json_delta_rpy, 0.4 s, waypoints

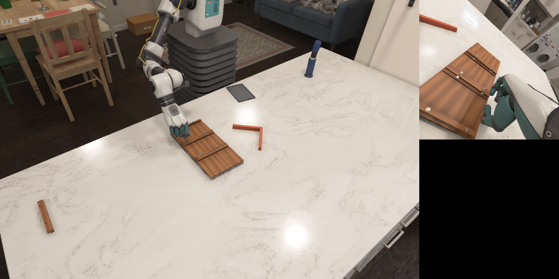R 536 -491 50, 0 0 -100, 100 -2 0, 12, tips 17 28 106, 17 66 107, 7 43 74, -10 40 66, -21 39 60. Base. Camera 1337 -915 832, -61 43 -67, 59 81 -1

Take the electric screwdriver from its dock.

{"arm": {"position": {"x": -2.1, "y": 56.0, "z": 18.6}, "rotation": {"roll": -5.5, "pitch": -11.4, "yaw": 24.7}, "thumb": {"thumb_x": -0.1, "thumb_y": -0.2, "thumb_z": 0.0}, "index": {"index_x": -0.7, "index_y": 0.1, "index_z": -0.2}, "middle": {"middle_x": 0.0, "middle_y": -0.1, "middle_z": 0.0}, "ring": {"ring_x": -0.1, "ring_y": 0.2, "ring_z": -0.3}, "little": {"little_x": 0.3, "little_y": 0.0, "little_z": 0.0}}, "base": {"forward": 0.0, "left": -0.1, "turn_left": 0.0}}
